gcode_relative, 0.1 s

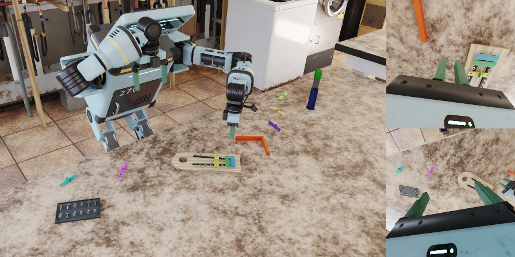R 417 -115 345, 0 -1 -100, 0 100 -1, 110. L 569 192 76, 0 -1 -100, 68 -73 1, 20. Base. Camera 1482 -771 915, -66 54 -53, 62 79 3

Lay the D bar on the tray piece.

T2 G91 G1 X-6.6 Y20.9 Z1.9 A0.0 B0.1 C-1.1 S19.8
